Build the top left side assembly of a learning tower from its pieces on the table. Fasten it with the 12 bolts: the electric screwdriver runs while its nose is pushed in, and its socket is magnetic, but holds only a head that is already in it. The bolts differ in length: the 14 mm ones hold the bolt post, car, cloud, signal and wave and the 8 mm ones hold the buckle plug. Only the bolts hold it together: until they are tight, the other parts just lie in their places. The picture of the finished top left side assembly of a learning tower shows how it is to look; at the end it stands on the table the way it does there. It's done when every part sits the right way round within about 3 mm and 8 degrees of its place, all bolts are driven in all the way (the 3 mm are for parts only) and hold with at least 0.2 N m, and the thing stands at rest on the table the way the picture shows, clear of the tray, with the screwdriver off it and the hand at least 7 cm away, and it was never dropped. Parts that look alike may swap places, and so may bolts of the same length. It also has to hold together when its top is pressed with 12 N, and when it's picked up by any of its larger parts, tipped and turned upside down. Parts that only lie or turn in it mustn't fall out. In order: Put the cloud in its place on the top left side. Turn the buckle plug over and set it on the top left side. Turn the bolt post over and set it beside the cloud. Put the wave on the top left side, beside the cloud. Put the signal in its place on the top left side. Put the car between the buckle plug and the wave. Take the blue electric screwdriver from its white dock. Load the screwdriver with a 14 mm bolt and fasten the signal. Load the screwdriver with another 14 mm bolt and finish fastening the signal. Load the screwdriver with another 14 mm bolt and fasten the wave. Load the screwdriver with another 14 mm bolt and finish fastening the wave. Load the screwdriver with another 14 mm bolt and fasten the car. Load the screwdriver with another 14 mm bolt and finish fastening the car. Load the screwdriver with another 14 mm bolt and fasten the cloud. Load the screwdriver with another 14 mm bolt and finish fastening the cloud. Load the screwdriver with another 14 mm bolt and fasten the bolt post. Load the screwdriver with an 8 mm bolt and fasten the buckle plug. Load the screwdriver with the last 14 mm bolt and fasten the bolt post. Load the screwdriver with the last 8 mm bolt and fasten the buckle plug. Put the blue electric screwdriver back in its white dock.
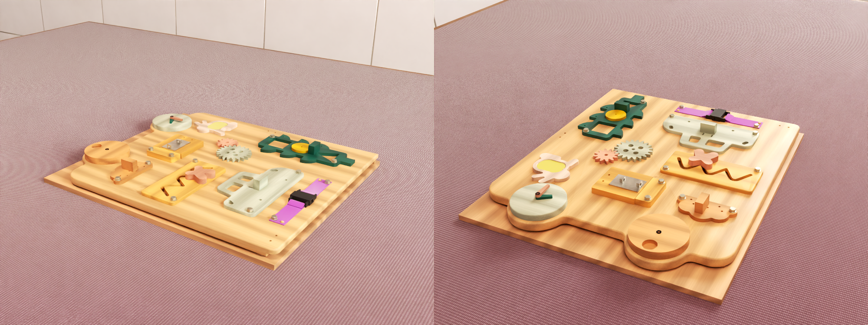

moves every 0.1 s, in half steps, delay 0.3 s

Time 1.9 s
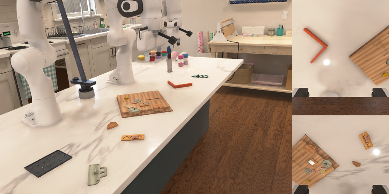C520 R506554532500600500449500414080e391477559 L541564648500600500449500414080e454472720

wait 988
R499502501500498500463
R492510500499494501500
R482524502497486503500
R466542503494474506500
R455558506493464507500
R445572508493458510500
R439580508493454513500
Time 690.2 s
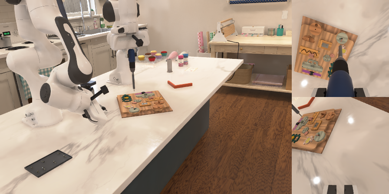C520 R448607514557557559543540419010e384479540 L479561577500600499415499448034e470479692

R432526420489530545500 L497524595501486499500
R434526422488532544500 L497526595501486499500
R434524419485534544500 L497524595501486499500
R434524419482536541500 L499524593503486500500
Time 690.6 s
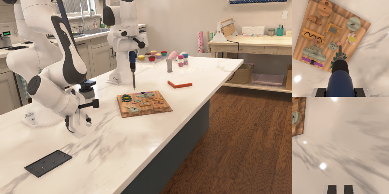C520 R434612496544577545511546412010e382478540 L479567598500600499421499439034e452473705

R434524419482536538500 L499526591503488500500
R435526420481538537500 L498532579503490500500
R435524420478538534500 L498534562501490499500
R437526425478536531500 L498534540
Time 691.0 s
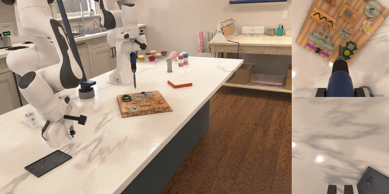C520 R419617479528592528474535410010e382479537 L478573618500600499428499431034e436474718

R440526427478534529500 L499530518
R454526441482528521500 L499522507501500501500
R468524458486520514500 L500514503
R483518478492510509500 L500506500
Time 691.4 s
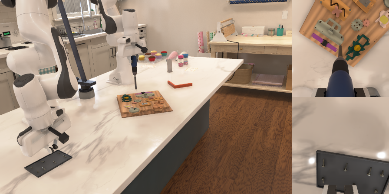C520 R406622463510599509444513418010e385483532 L478580630501600499432500427034e429476726

R494514492496504504500
hold
R500504500
hold
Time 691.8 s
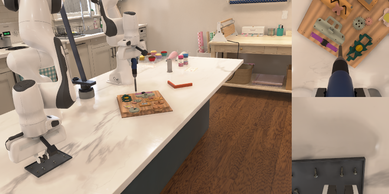C520 R399627455501600501433501425010e391487527 L478583631500600499432500427034e430476724

hold
hold
hold
hold
hold
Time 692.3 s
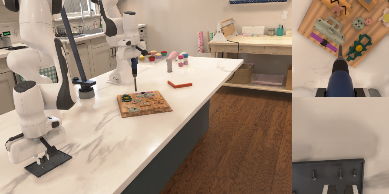C520 R399627455500600500433500425010e391488526 L478583630500600499432500427034e430476724

hold
hold
hold
hold
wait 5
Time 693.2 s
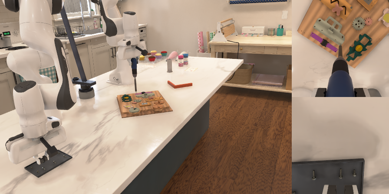C520 R399627455500600500433500425010e391488526 L478583630501600499432500427034e430476724

hold
hold
hold
hold
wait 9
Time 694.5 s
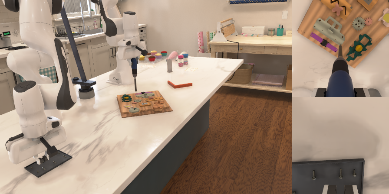C520 R399627455500600500433500425010e391488526 L478583630500600499432500427034e430476724

hold
hold
hold
hold
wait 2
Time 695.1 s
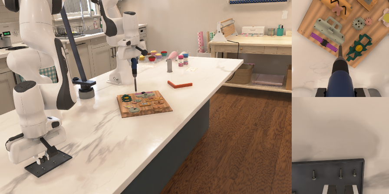C520 R399627455500600500433500425010e391488526 L478583630501600499432500427034e430476724

hold
hold
hold
hold
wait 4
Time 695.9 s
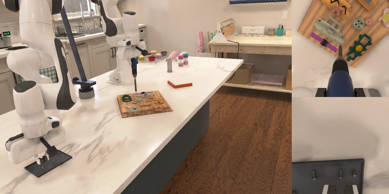C520 R399627455500600500433500425010e391488526 L478583630501600499432500427034e430476724

hold
hold
hold
hold
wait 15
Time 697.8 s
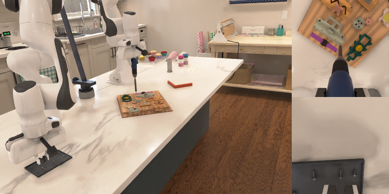C520 R399627455500600500433500425010e391488526 L478583630500600499432500427034e430476724

hold
hold
hold
hold
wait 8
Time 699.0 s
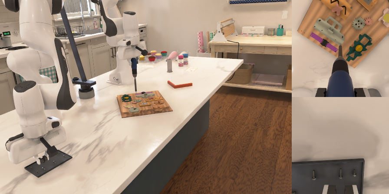C520 R399627455500600500433500425010e391488526 L478583630500600499432500427034e430476724

hold
hold
hold
hold
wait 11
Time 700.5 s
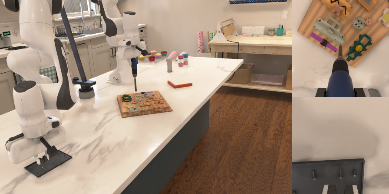C520 R399627455500600500433500425010e391488526 L478583630500600499432500427034e430476724

hold
hold
hold
hold
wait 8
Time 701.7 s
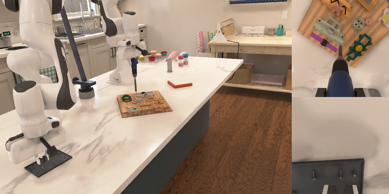C520 R399627455500600500433500425010e391488526 L478583630500600499432500427034e430476724

hold
hold
hold
hold
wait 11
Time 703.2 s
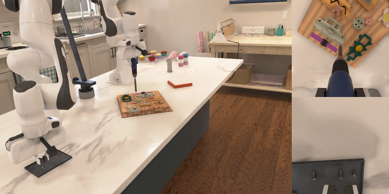C520 R399627455500600500433500425010e391488526 L478583630501600499432500427034e430476724

hold
hold
hold
hold
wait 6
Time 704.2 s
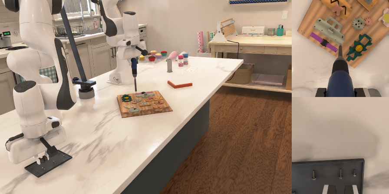C520 R399627455500600500433500425010e391488526 L478583630501600499432500427034e430476724

hold
hold
hold
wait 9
R500504500 L500500500
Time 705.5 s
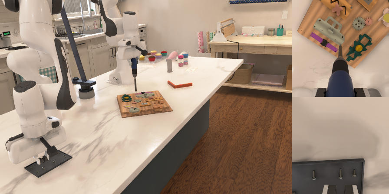C520 R399627455500600500433500425010e391488526 L478583630500600499432500427034e430476724

R501510499 L500504500
R501520499 L500508500
R501528499 L500508500
R500530500500502500500 L500508500
R500524500 L500506500
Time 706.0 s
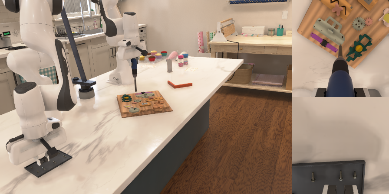C520 R400629455500600500433500425010e392489525 L478584630501600499432500427034e431476724

R500516500e513512493 L500504500
R500510500 L500504500
R500508500 L500504500
L500502500
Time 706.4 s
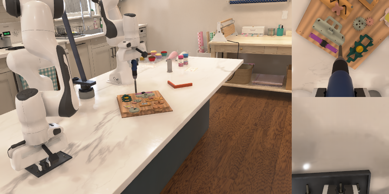C520 R399635455500600500433500426010e394492522 L478586630500600499432500427034e432475723

L500500500
R500500500 L500500500
hold
hold
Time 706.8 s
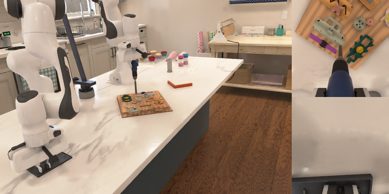C520 R400636455501600500433500426010e395494521 L478587630501600499432500427034e432475722

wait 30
R500500500500500500490
L500500500
L500502500
L500506500
L500508500
L500510500
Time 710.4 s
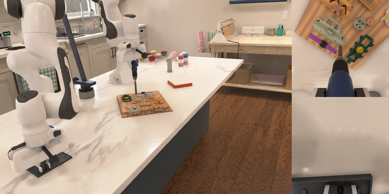C520 R399636455500600500433500426002e395494521 L478587630501600499432500427034e433475722

L500508500
R500498500 L500510500e498500490
R500496500
R500490500 L499508501
